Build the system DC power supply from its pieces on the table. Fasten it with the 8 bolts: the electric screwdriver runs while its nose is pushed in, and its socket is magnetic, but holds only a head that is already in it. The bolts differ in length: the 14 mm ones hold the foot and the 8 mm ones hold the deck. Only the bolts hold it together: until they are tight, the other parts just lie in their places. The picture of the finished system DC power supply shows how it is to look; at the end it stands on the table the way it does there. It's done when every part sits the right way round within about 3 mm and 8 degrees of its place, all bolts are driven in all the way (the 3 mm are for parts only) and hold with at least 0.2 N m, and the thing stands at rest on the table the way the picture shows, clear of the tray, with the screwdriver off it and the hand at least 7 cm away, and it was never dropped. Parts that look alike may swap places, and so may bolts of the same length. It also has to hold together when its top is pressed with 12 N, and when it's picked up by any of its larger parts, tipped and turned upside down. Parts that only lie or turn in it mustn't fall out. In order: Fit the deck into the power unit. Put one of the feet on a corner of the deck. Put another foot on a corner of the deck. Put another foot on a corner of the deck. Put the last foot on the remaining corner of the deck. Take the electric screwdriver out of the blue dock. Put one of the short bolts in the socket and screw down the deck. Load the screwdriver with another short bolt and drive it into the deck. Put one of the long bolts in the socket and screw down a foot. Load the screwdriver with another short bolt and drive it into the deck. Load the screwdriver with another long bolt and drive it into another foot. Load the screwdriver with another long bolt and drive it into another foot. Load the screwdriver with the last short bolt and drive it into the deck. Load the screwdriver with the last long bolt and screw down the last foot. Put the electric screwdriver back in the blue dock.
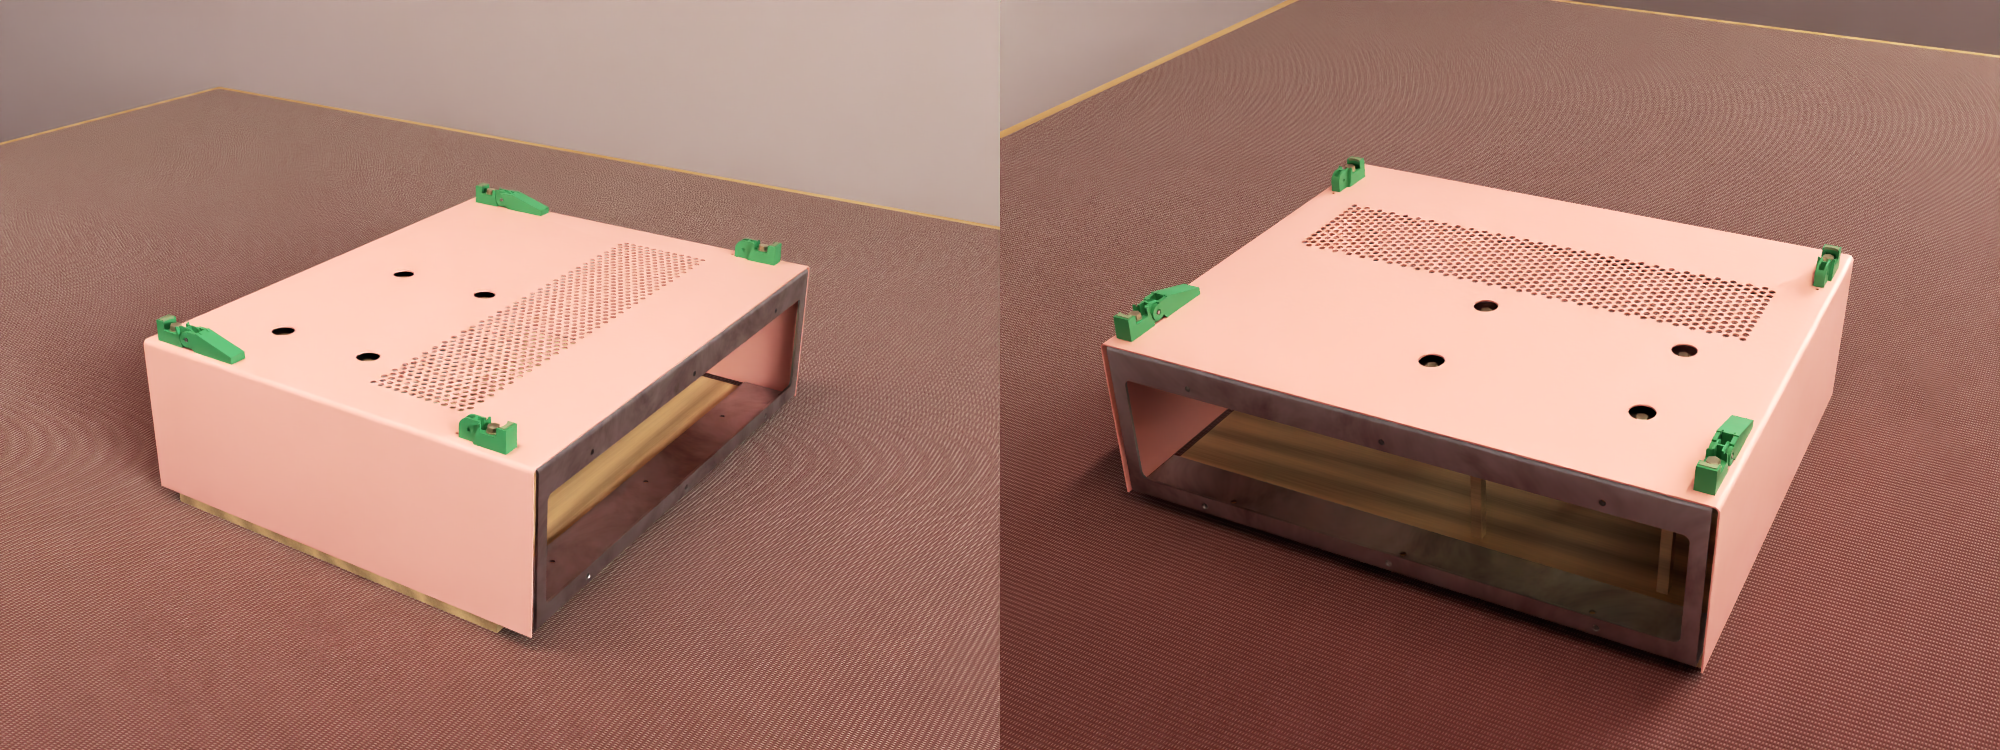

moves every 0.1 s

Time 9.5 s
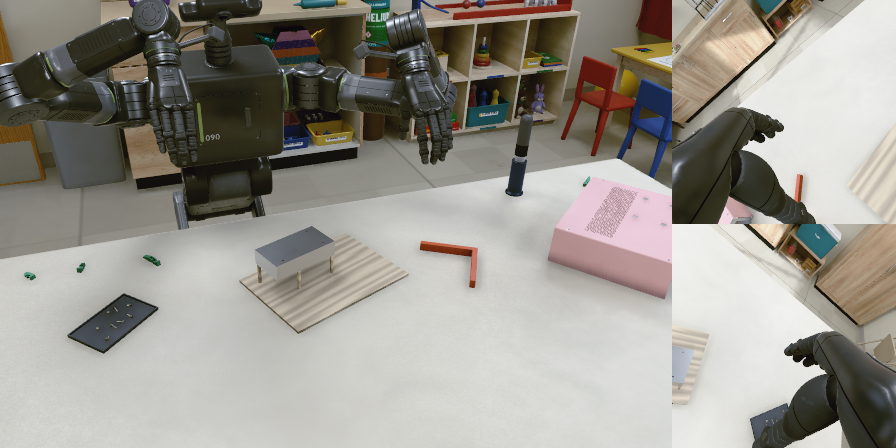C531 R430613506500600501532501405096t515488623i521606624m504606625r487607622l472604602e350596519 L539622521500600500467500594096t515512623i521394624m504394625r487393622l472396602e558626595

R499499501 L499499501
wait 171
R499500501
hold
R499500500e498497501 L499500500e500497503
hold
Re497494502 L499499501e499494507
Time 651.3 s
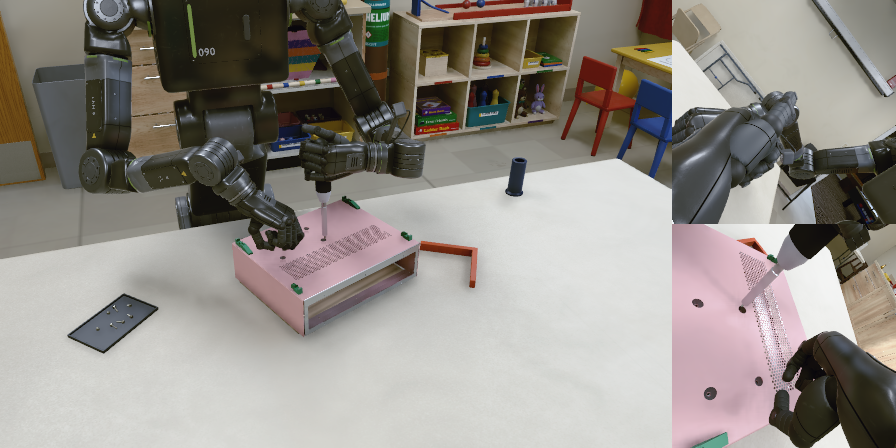C531 R470668496502599488600497494003t518534606i518560607m506544574r490540566l478539559e380643535 L481622526412494547546507588000t566405580i522455580m505461575r489463574l471449579e525643600

Lr500500497
hold
hold
hold
hold
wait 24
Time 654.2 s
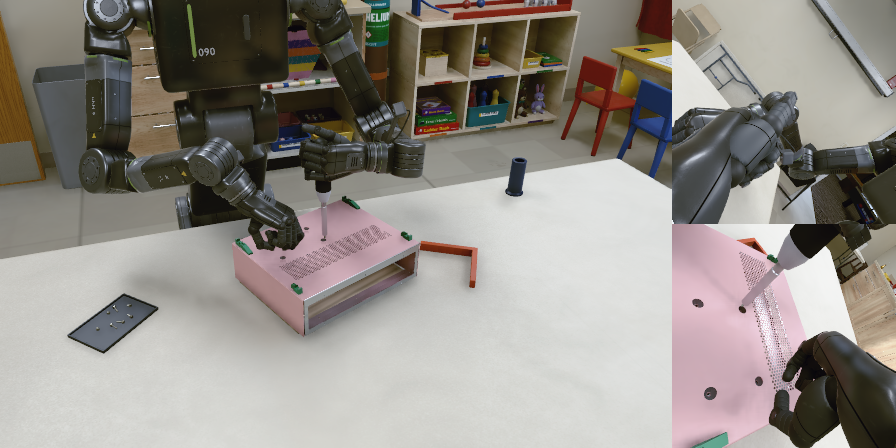C531 R470668496502599488600497494003t518534606i518560607m506544574r490540566l478539559e380643535 L481622526412494547546507588000t566405580i522455580m505461575r489463574l471449579e525643600

hold
hold
hold
hold
hold
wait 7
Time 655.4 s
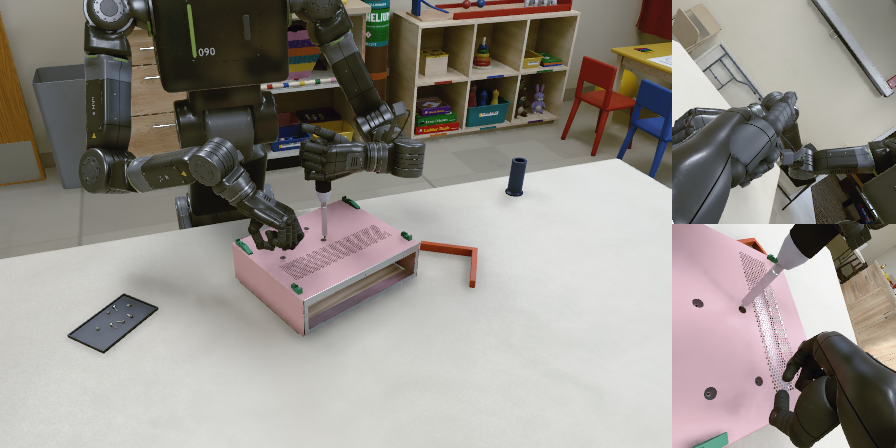C531 R470668496502599488600497494003t518534606i518560607m506544574r490540566l478539559e380643535 L481622526412494547546507588000t566405580i522455580m505461575r489463574l471449579e525643600

hold
hold
hold
hold
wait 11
L499499500
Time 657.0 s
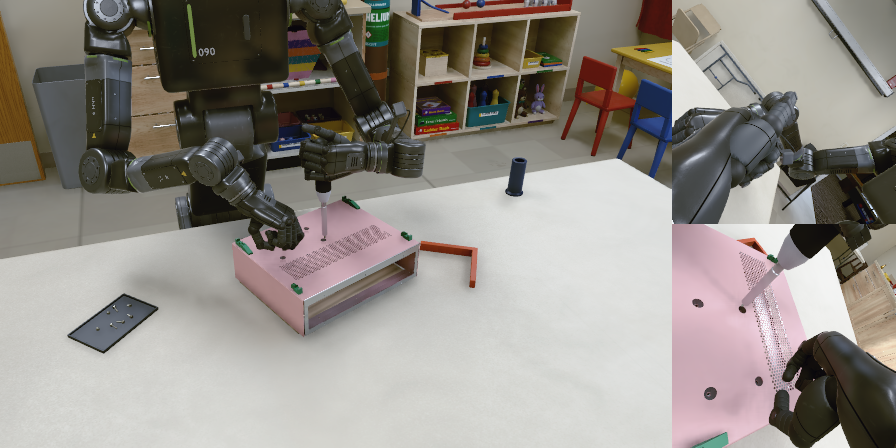C531 R470668496502599488600497494003t518534606i518560607m506544574r490540566l478539559e380643535 L481622526412494547546507588000t566405580i522455580m505461575r489463574l471449579e525643600

L498500499
L498502498
L498503499
L499504500
L499503500
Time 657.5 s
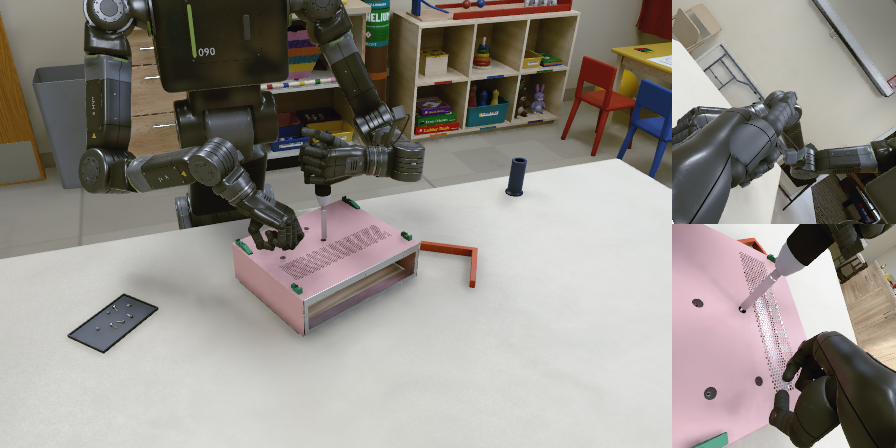C531 R470668496502599488600497494003t518534606i518560607m506544574r490540566l478539559e380643535 L481624525412494547546507588000t566405580i522455580m505461575r489463574l471449579e524643600

L499502500
L499499501
hold
L499498500
hold
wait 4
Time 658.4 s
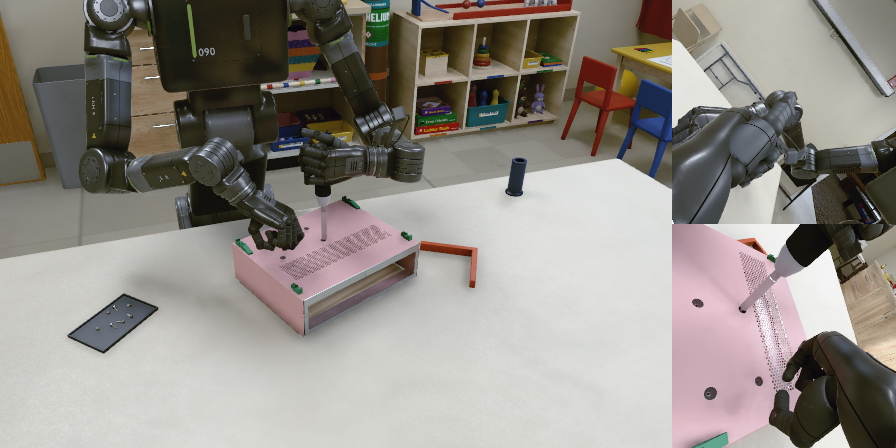C531 R470668496502599488600497494003t518534606i518560607m506544574r490540566l478539559e380643535 L481624525412494547546507588000t566405580i522455580m505461575r489463574l471449579e524643600

L499499500
hold
L498500501
hold
L497499501
L497499499
L499499498
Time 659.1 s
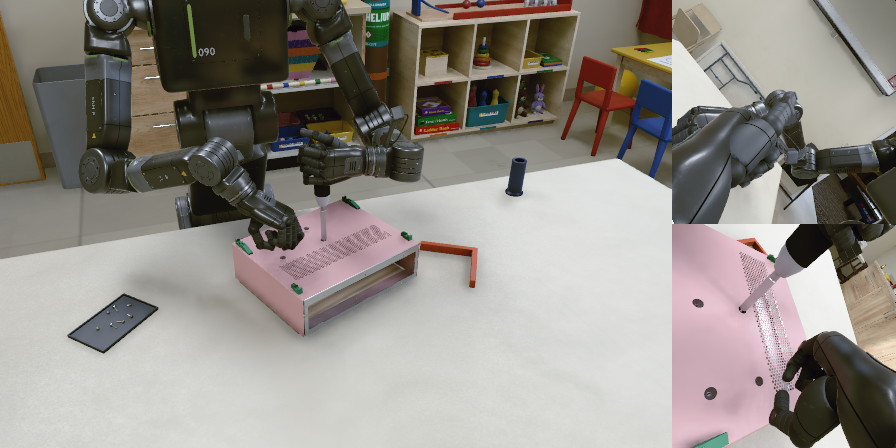C531 R470668496502599488600497494003t518534606i518560607m506544574r490540566l478539559e380643535 L480624525412494547546507588000t566405580i522455580m505461575r489463574l471449579e524643600

hold
L501500500
L501499502
L500499503
L498499503l500501499
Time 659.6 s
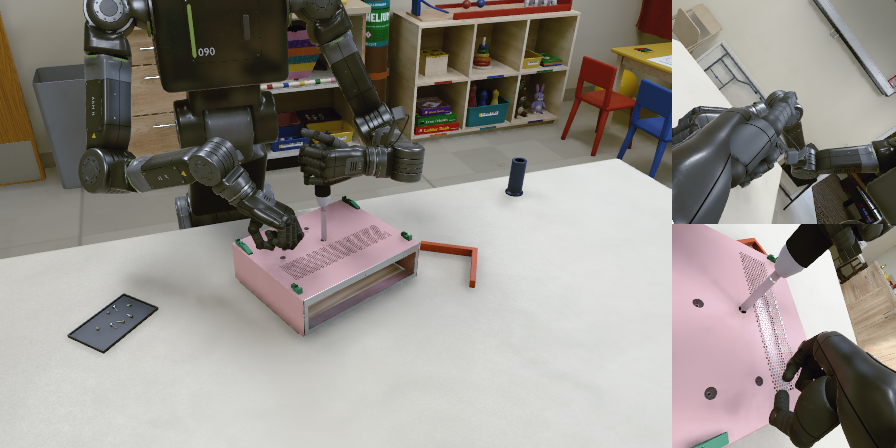C531 R470668496503599488600497494003t518534606i518560607m506544574r490540566l478539559e380643535 L481624525412494547546507588000t566405580i522455580m505461575r489463574l471449579e524643600

L497499500
L497499498
L499499497r500500497
L501499498
L502499500
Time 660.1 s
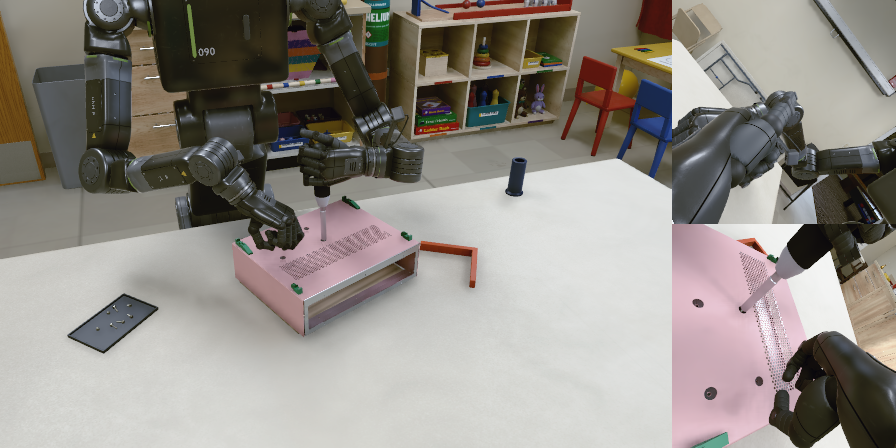C531 R470668496502599488600497494003t518534606i518560607m506544574r490540566l478539559e380643535 L480624525412494547546507588000t566405580i522455580m505461575r489463573l471450579e524643599

L502499503
L499499504
L497499504
L497499501
L498499499
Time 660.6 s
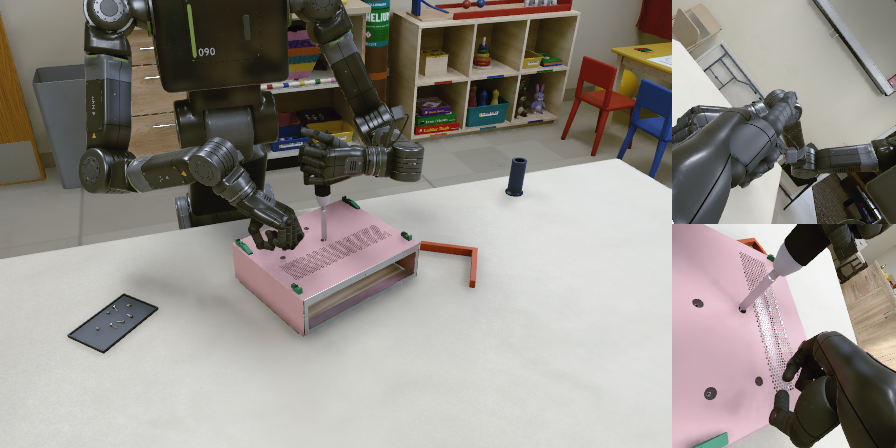C531 R470668496502599488600497494003t518534606i518560607m506544574r490540566l478539559e380643535 L480624526412494547546507588000t566405580i522455580m505461575r489463573l471450579e524643600

L499499498
Lr500500497
hold
hold
hold
hold
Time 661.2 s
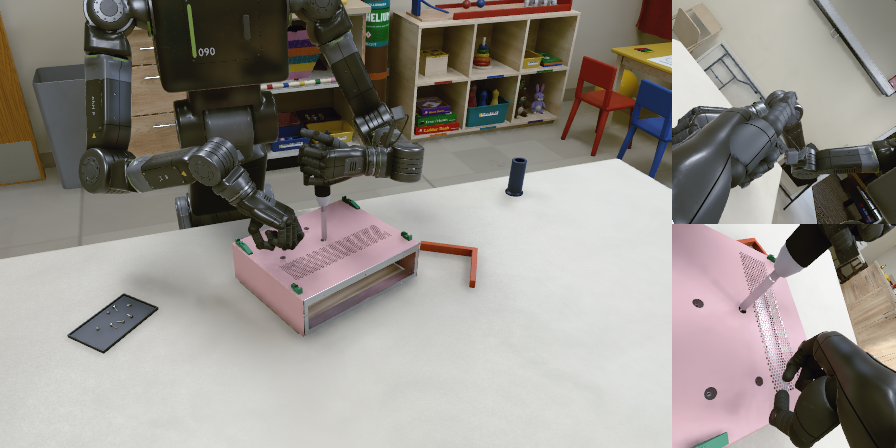C531 R470668496502599488600497494003t518534606i518560607m506544574r490540566l478539559e380643535 L480624525412494547546507588000t566405580i522455580m505461575r489463573l471450578e524643600

L499495500
L499491500
L499491500
hold
hold
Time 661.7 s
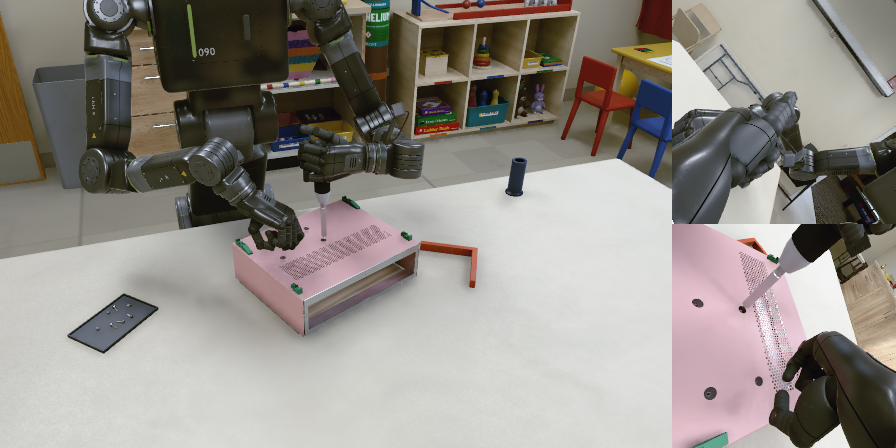C531 R470668496502599488600497494003t518534606i518560607m506544574r490540566l478539559e380643535 L480622525412494547546507588000t566405580i522455580m505461575r489463573l471450578e524643599

hold
hold
hold
hold
hold
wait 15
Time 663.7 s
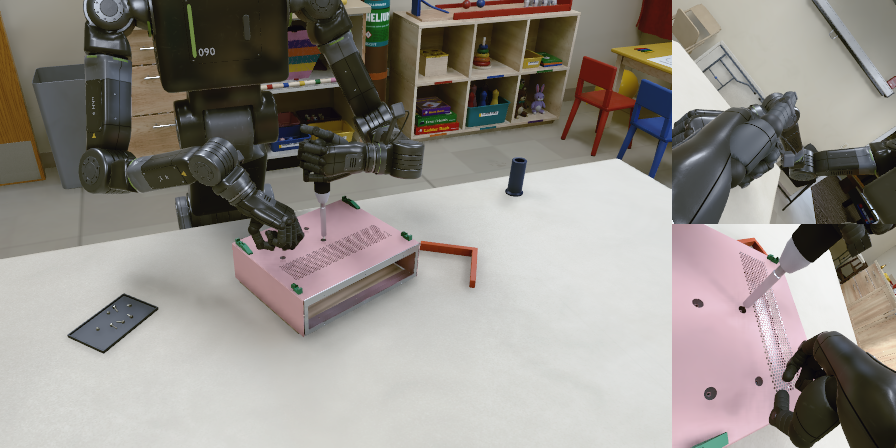C531 R470668496502599488600497494003t518534606i518560607m506544574r490540566l478539559e380643535 L480622525412494547546507588000t566405580i522455579m505461575r489464573l471450578e524643599

hold
hold
hold
hold
hold
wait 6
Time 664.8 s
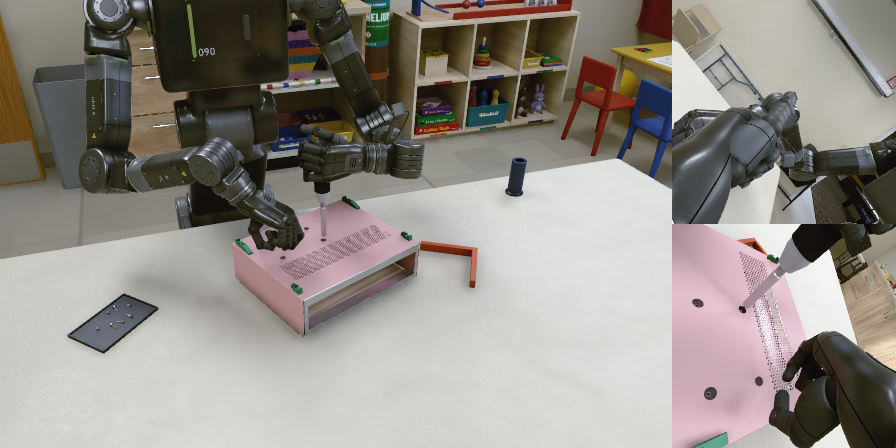C531 R470668496502599488600497494003t518534606i518560607m506544574r490540566l478539559e380643535 L480622525412494547546507588000t566405580i522455579m505461575r489464573l471450578e524643599

hold
hold
hold
hold
hold
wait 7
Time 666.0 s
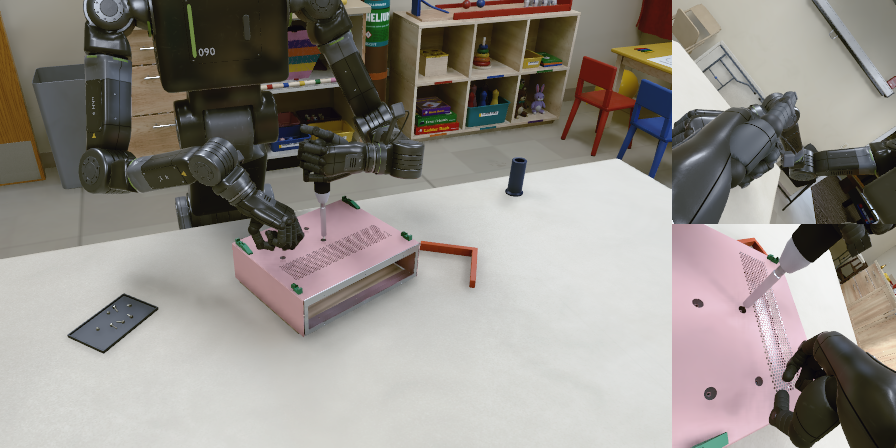C531 R470668496502599488600497494003t518534606i518560607m506544574r490540566l478539559e380643535 L480622525412494547546507588000t566405580i522455579m505461575r489464573l471450578e524643599

hold
hold
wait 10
L499500500
L499502500
L499503500
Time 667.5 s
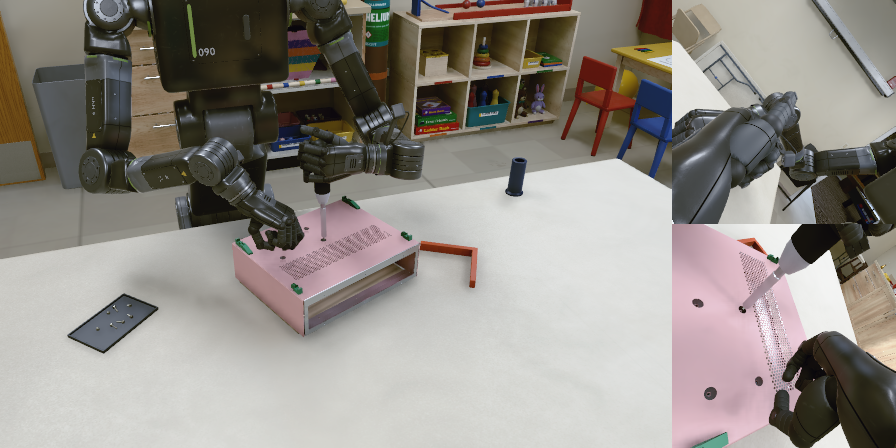C531 R470668496502599488600497494003t518534606i518560607m506544574r490540566l478539559e380643535 L480623525412494547546507588000t566405580i522455579m505461575r489464573l471450578e524643599

L499503500
L499502501
L499501501
L499501501
hold
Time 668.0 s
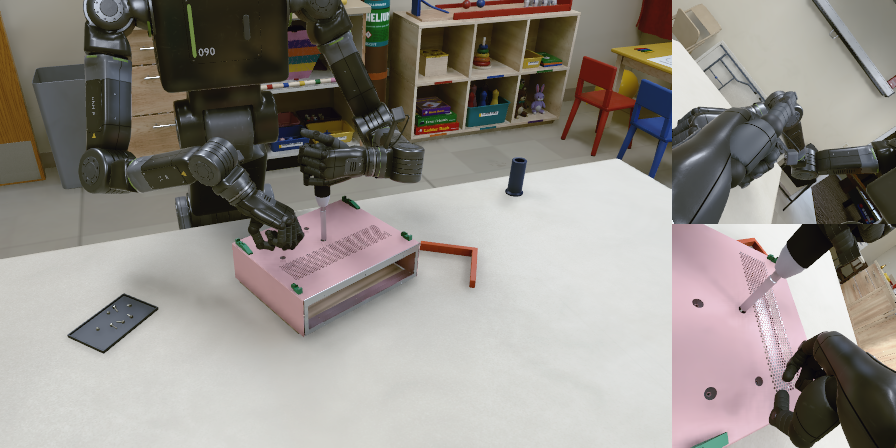C531 R470668496502599488600497494003t518534606i518560607m506544574r490540566l478539559e380643535 L480624525412494547546507588000t566405580i522455579m505461575r489464573l471450578e524643599

L499498500
hold
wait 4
L499499501
hold
L500499501
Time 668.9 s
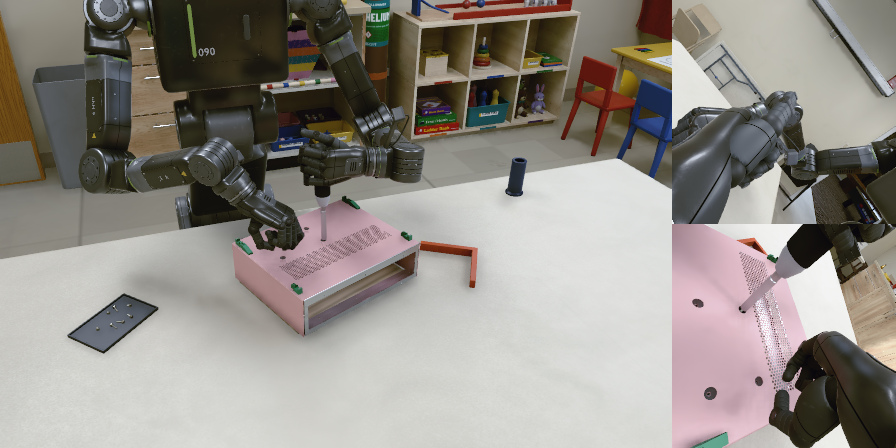C531 R470668496502599488600497494003t518534606i518560607m506544574r490540566l478539559e380643535 L480624525412494547546507588000t566405580i522455579m505461575r489464573l471450578e524643599

L499499501
L498500502
L497500502
L497499500
L498499499r500500497
L500499498
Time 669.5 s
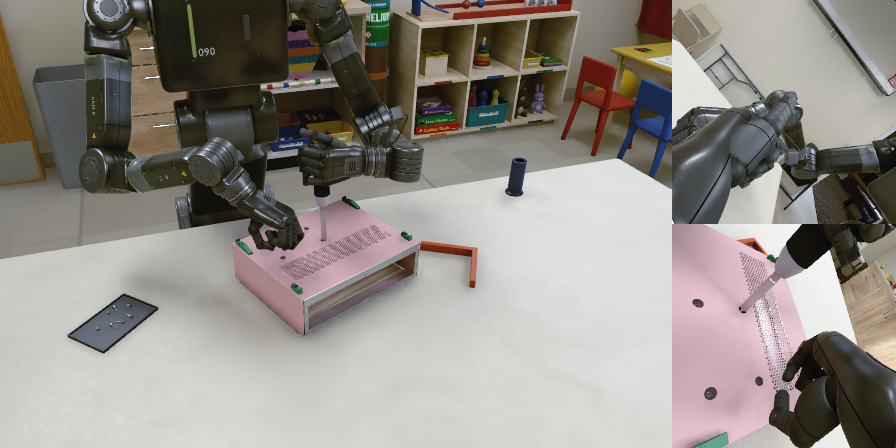C531 R470668496502599488600497494003t518534606i518560607m506544574r490540566l478539559e380643535 L480624525412495547546507588000t566405580i522455579m505461575r489464573l471450578e524643599

L501499499
L501500501
L500499503
L498499503
hold
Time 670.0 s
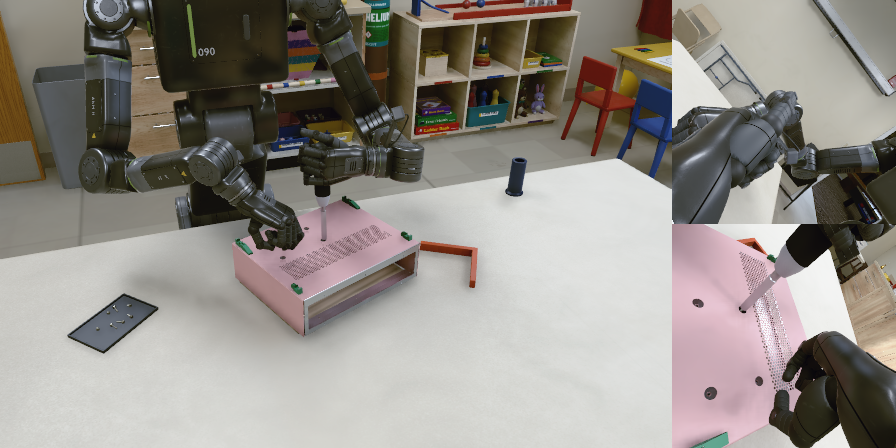C531 R470668496502599488600497494003t518534606i518560607m506544574r490540566l478539559e380643535 L480624525412494547546507588000t566405580i522455579m505461575r489464573l471450578e524643600

L497499499
L497499498
L499499497
L502499499r500500496
L503499502
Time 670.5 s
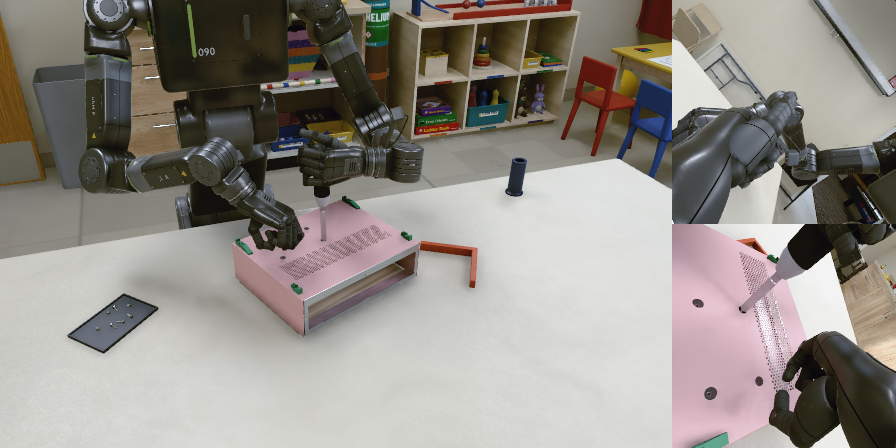C531 R470668496502599488600497494003t518534606i518560607m506544574r490540566l478539559e380643535 L480624525412494547546507588000t566405580i522455579m505461575r489464573l471450578e524643599

L501499504
L498500504
L497499502
L498499499m500499496l500501499
hold
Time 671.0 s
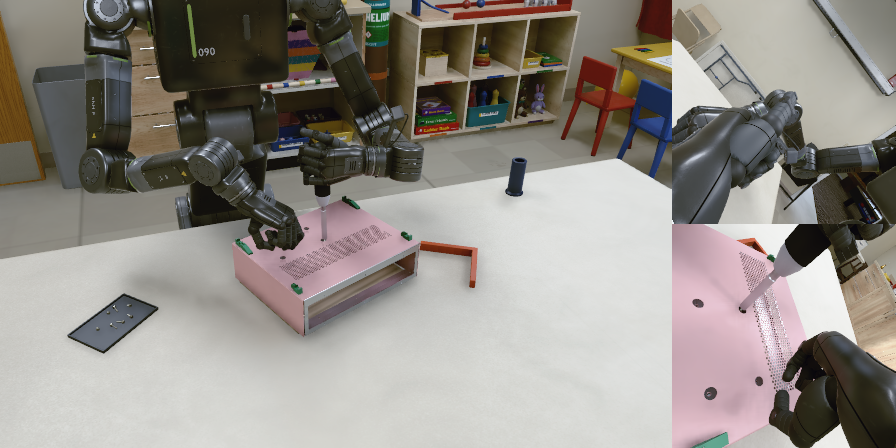C531 R470668496502599488600497494003t518534606i518560607m506544574r490540566l478539559e380643535 L480624525412495547546507588000t566405580i522455579m505461575r489464572l471450578e524643600

L499499499
hold
hold
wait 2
L499497500
L499493501
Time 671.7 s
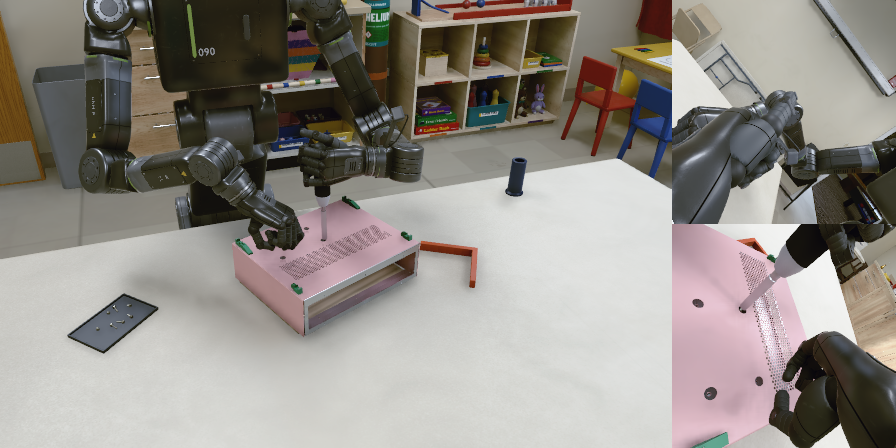C531 R470668496502599488600497494003t518534606i518560607m506544574r490540566l478539559e380643535 L480624525412494547546507588000t566405580i522455579m505462575r489464572l470451578e524643599

L499491502
hold
L499497501
hold
hold
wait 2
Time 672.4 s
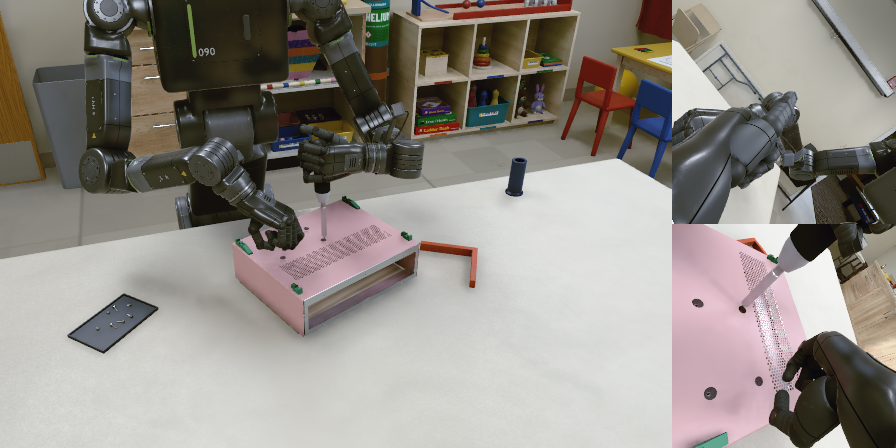C531 R470668496502599488600497494003t518534606i518560607m506544574r490540566l478539559e380643535 L480622525412494547546507588000t566405580i522455579m505462575r489464572l470451578e524643600

hold
hold
hold
hold
hold
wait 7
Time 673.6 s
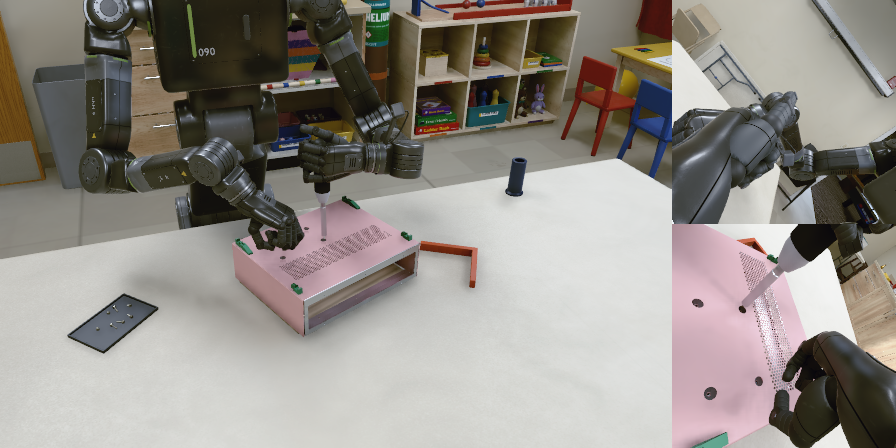C531 R470668496502599488600497494003t518534606i518560607m506544574r490540566l478539559e380643535 L480622525412494547546507588000t566405580i522455579m505462575r489464572l470451578e524643600

hold
hold
hold
hold
hold
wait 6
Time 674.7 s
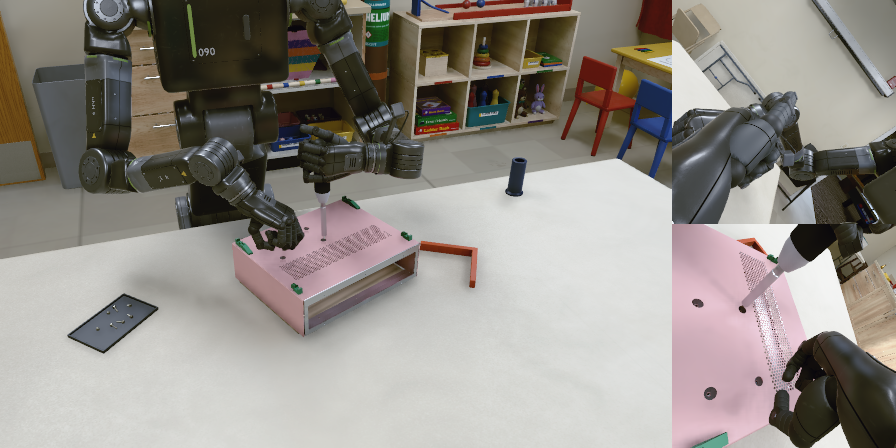C531 R470668496502599488600497494003t518534606i518560607m506544574r490540566l478539559e380643535 L480622525412494547546507588000t566405580i522455579m505462575r489464572l470451578e524643600

hold
hold
hold
hold
hold
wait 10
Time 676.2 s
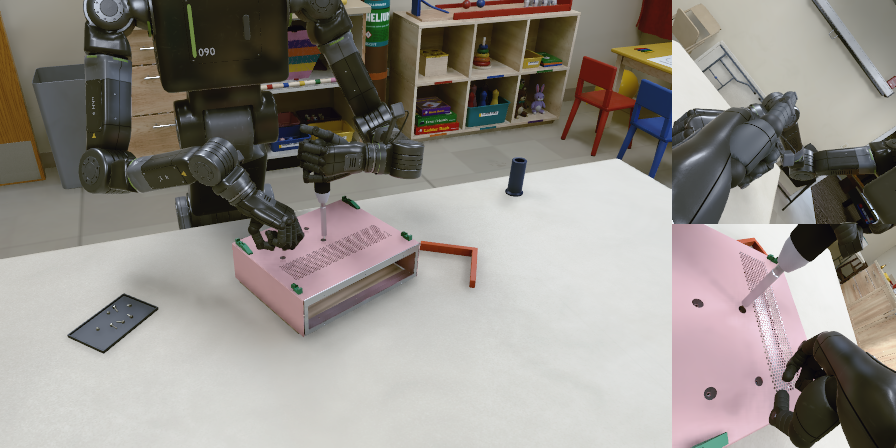C531 R470668496502599488600497494003t518534606i518560607m506544574r490540566l478539559e380643535 L480622525412494547546507588000t566405580i522455579m505462575r489464572l470451578e524643600

hold
hold
hold
hold
hold
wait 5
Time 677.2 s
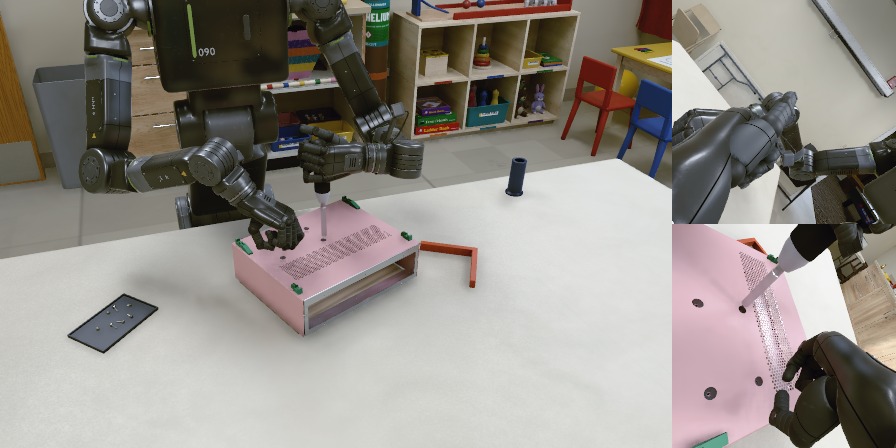C531 R470668496502599488600497494003t518534606i518560607m506544574r490540566l478539559e380643535 L480622525412494547546507588000t566405580i522455579m505462575r489464572l470451578e524643600

hold
hold
hold
hold
hold
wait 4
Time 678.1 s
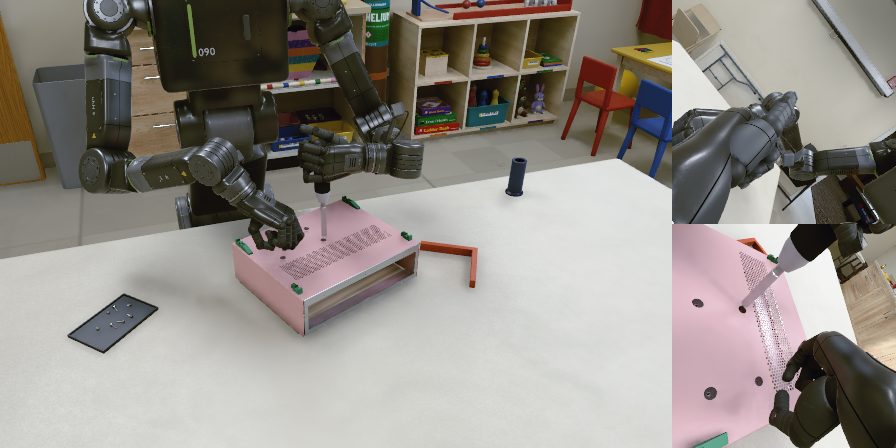C531 R470668496502599488600497494003t518534606i518560607m506544574r490540566l478539559e380643535 L480622525412494547546507588000t566405580i522455579m505462575r489464572l470451578e524643600

hold
R499499500500499499500 L500495500
R498499498499498498500 L502489500499500500500
R496499497498498497500 L503489501498500501500
R496499497498498497500 L501499501
R497499498498498497500 L500507501
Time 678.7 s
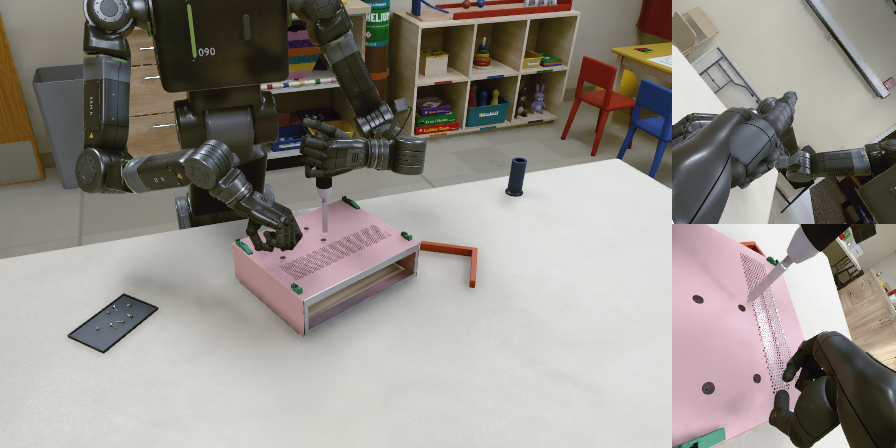C531 R469668495506599486600493497003t518534606i518560607m506544574r490540566l478539559e378643535 L481620525412493547546509588000t566405580i522455579m505462575r489464572l470451578e525643599

L499506501
R499499500
hold
hold
hold
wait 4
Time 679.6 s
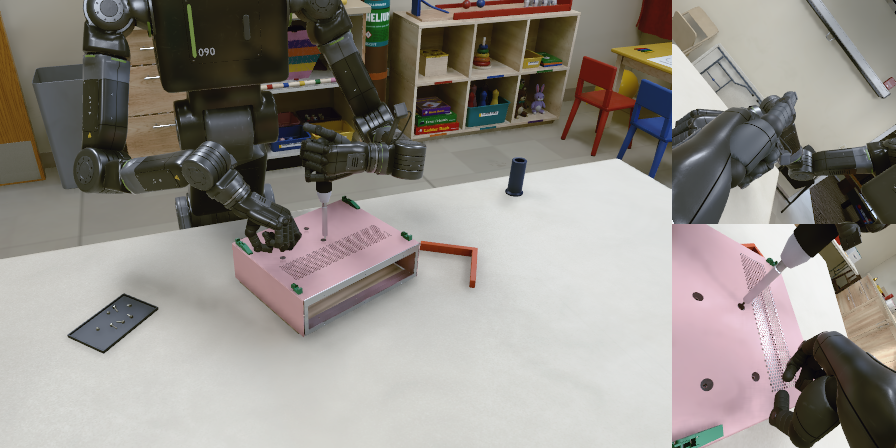C531 R469668495508599485600492498003t518534606i518560607m506544574r490540566l478539559e377643535 L481622525412493547546509588000t566405580i522455579m505462575r489464572l470451578e524643600

hold
hold
hold
hold
hold
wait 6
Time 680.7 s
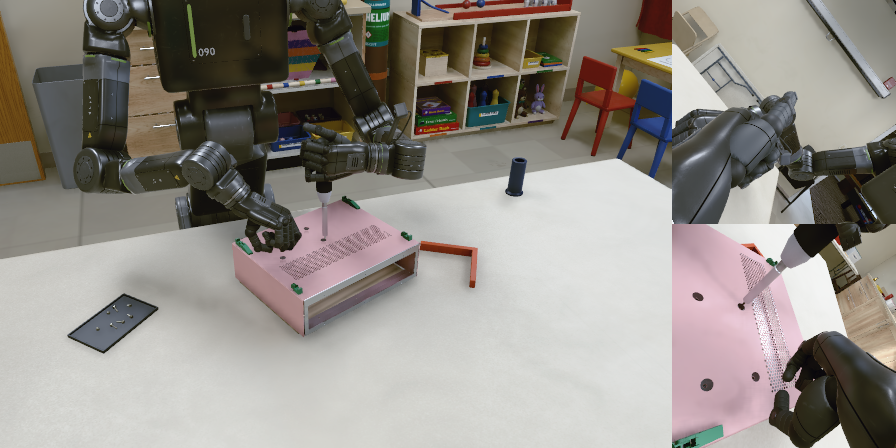C531 R469668495508599485600492498003t518534606i518560607m506544574r490540566l478539559e377643535 L481622525412493547546509588000t566405580i522455579m505462575r489464572l470451578e524643600

hold
hold
hold
hold
hold
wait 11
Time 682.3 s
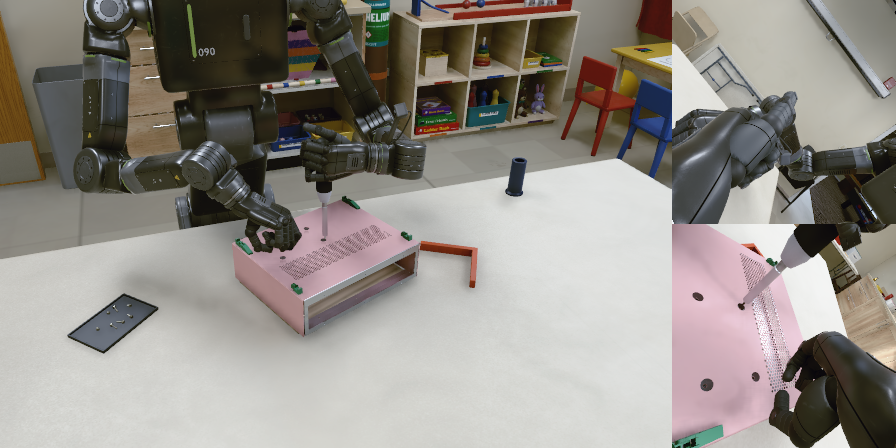C531 R469668495508599485600492498003t518534606i518560607m506544574r490540566l478539559e377643535 L481622525412493547546509588000t566405580i522455579m505462575r489464572l470451578e524643600

hold
hold
hold
hold
hold
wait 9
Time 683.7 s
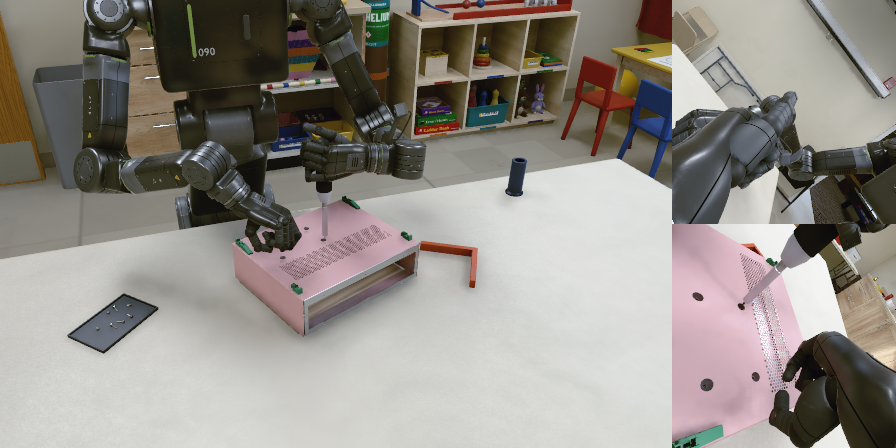C531 R469668495508599485600492498003t518534606i518560607m506544574r490540566l478539559e377643535 L481622525412493547546509588000t566405580i522455579m505462575r489464572l470451578e524643600

hold
hold
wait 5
L498501500
L497503499
L497504500
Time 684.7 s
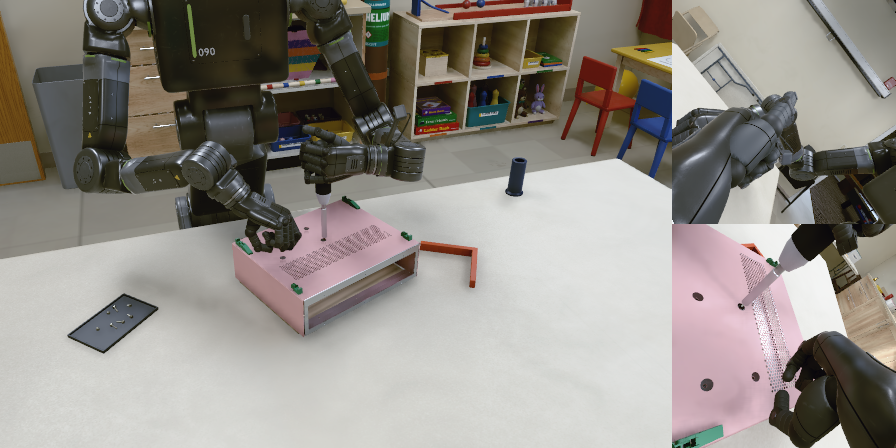C531 R469668495508599485600492498003t518534606i518560607m506544574r490540566l478539559e377643535 L481623525412493547546509588000t566405580i522455579m505462575r489464572l470451578e524643599

L498503500499500500500
L499502501
L499501501
hold
L499499501
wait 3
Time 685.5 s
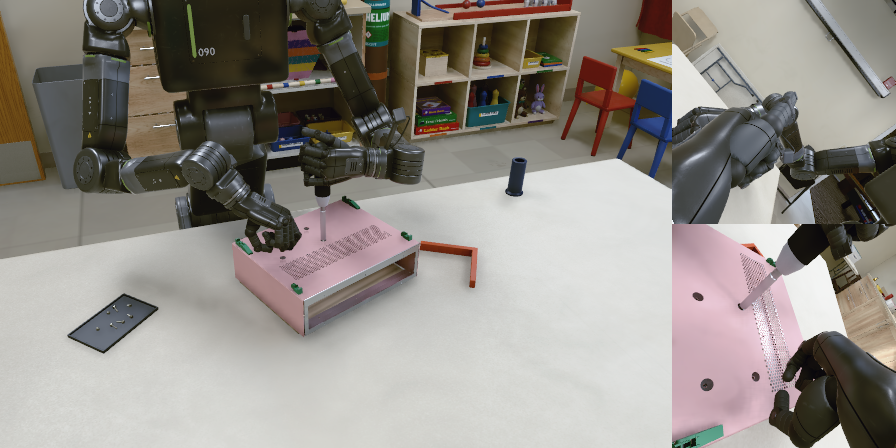C531 R469668495508599485600492498003t518534606i518560607m506544574r490540566l478539559e377643535 L481624525412493547546510588000t566405580i522455579m505462575r489464572l470451578e523644599

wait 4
L500499501
L501499502
hold
L499499502
L498499501
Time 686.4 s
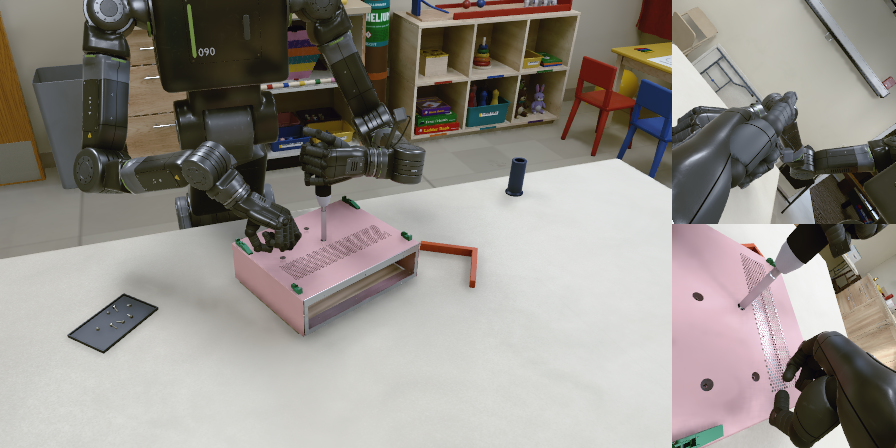C531 R469668495508599485600492498003t518534606i518560607m506544574r490540566l478539559e377643535 L481624526412493547546510588000t566405580i522455579m505462575r489464572l470451578e523644600

L497499500
L498499499
L500499498
L501499499
L501499502
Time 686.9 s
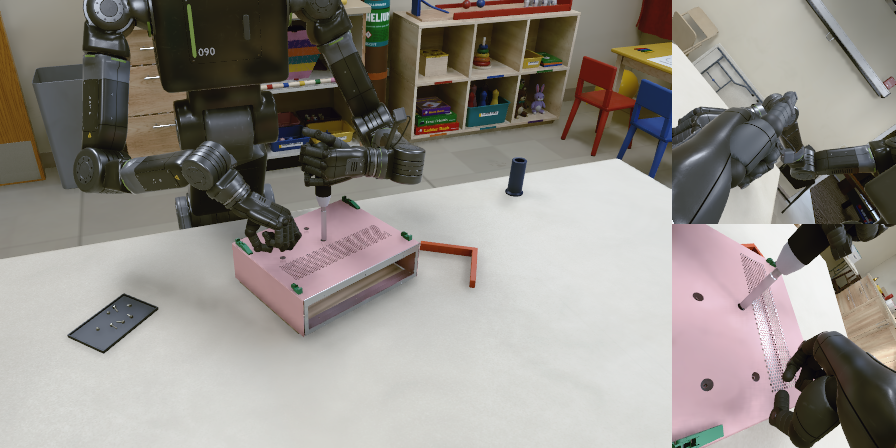C531 R469668495508599485600492498003t518534606i518560607m506544574r490540566l478539559e377643535 L481624525412493547546510588000t566405580i522455579m505462575r489464572l471451578e523644599

L500500503
L498499503
L497499501
L497499499
L498499498
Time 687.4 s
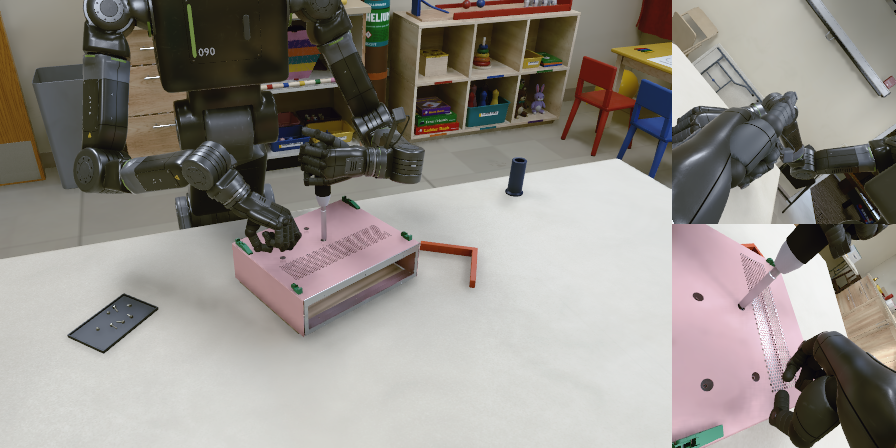C531 R469668495508599485600492498003t518534606i518560607m506544574r490540566l478539559e377643535 L481624526412493547546510588000t566405580i522455579m505462575r489464572l471451578e523644600

L500499498
L502499499
L503499502
L501499503
L497499504
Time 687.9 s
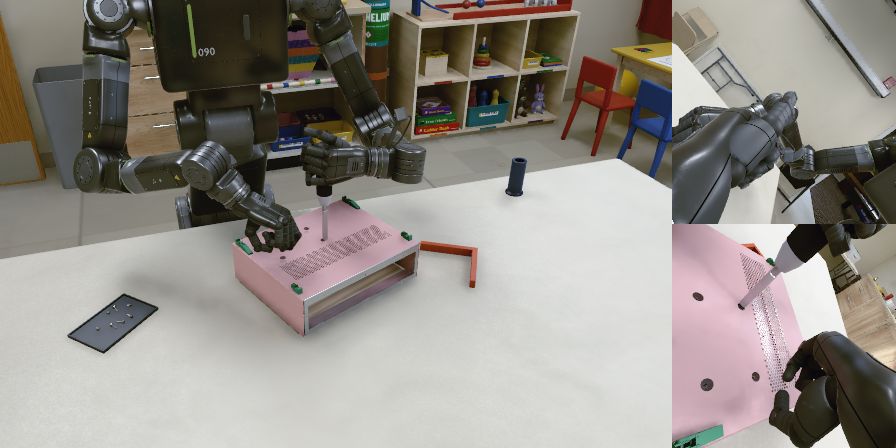C531 R469668495508599485600492498003t518534606i518560607m506544574r490540566l478539559e377643535 L481624526412493547546510588000t566405580i522455579m505462575r489464572l471451578e524644600

L496499502
L498499499
hold
hold
hold
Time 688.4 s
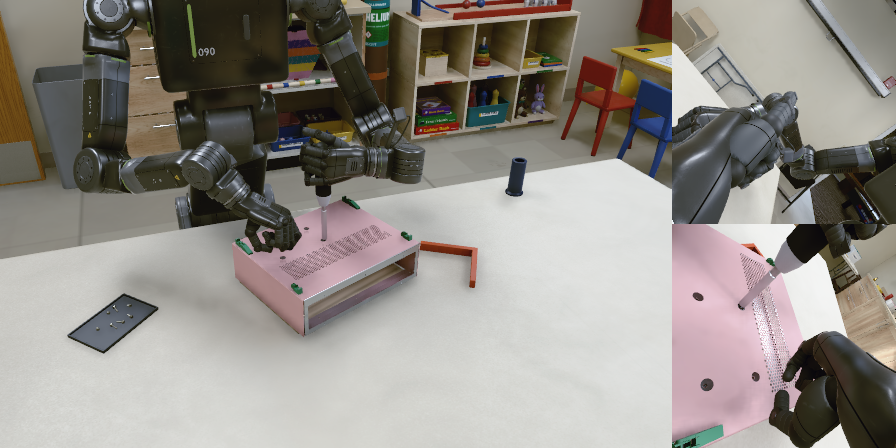C531 R469668495508599485600492498003t518534606i518560607m506544574r490540566l478539559e377643535 L481624526412493547546510588000t566405580i522455579m505462575r489464572l471451578e523644600

hold
hold
hold
L499497500
L499493500
L499491500
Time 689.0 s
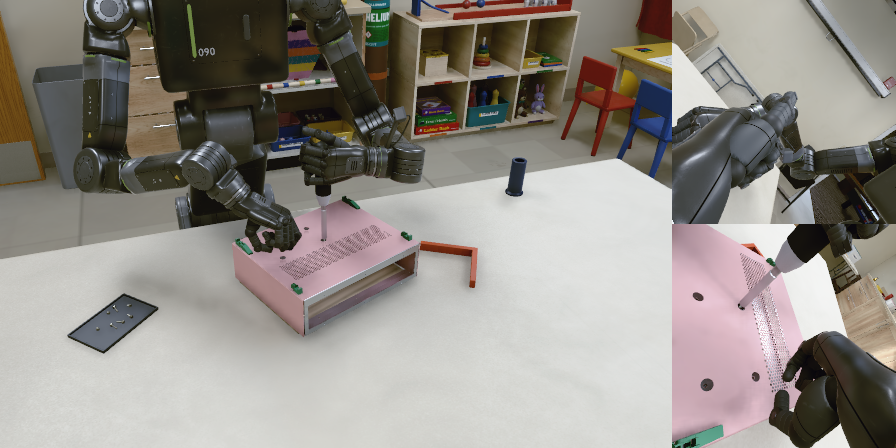C531 R469668495508599485600492498003t518534606i518560607m506544574r490540566l478539559e377643535 L481623526412493547546509588000t566405580i522455579m505462575r489464572l471451578e524644600

hold
hold
hold
L499498501
hold
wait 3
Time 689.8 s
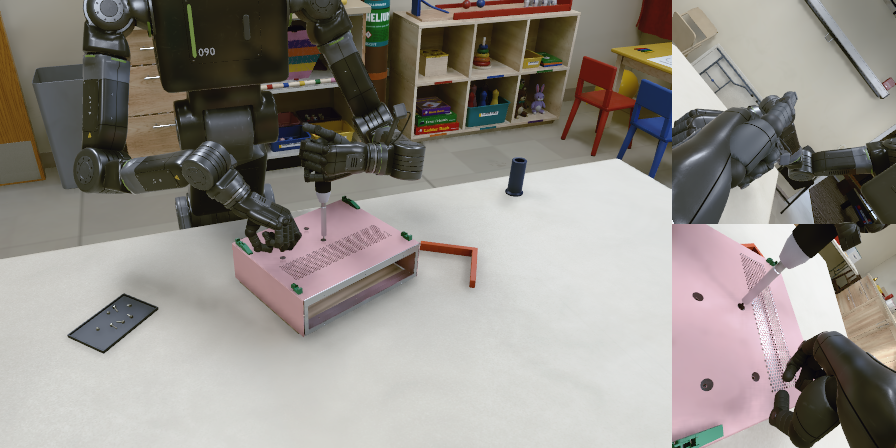C531 R469668495508599485600492498003t518534606i518560607m506544574r490540566l478539559e377643535 L481622526412493547546510588000t566405580i522455579m505462575r489464572l471451578e524644600

hold
hold
hold
hold
hold
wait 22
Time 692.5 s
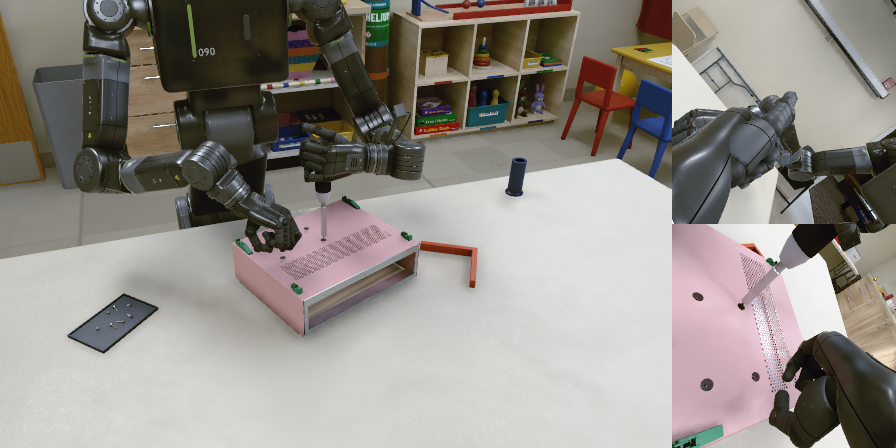C531 R469668495508599485600492498003t518534606i518560607m506544574r490540566l478539559e377643535 L481622526412493547546510588000t566405580i522455579m505462575r489464572l471451578e524644600

hold
hold
hold
hold
hold
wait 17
